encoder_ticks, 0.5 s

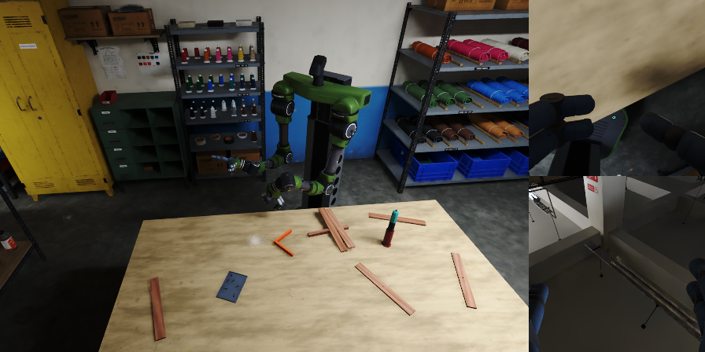R joints -6 -10 118 -109 -44 13, 590 -242 1049, 88 7 46, -1 99 -13, 126, tips 0 -75 146, 12 74 147, -12 74 147. L joints -9 10 118 42 -99 133, 504 68 841, 4 -12 -99, 29 -95 12, 37, tips 0 28 129, 12 -26 130, -12 -26 130. Torso joints 499. Base. Camera 1508 993 2000, -59 -57 -57, -69 72 -1
1978,1939,3390,808,1553,2197,126,0,-75,146,12,74,147,-12,74,147,1949,2158,3387,2521,923,3565,37,0,28,129,12,-26,130,-12,-26,130,499,0,0,2048

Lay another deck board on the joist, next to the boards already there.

1978,1940,3390,809,1552,2197,126,0,-75,146,12,74,147,-12,74,147,2140,2126,3423,2551,877,3526,39,0,29,129,12,-28,130,-12,-28,130,499,0,0,2048
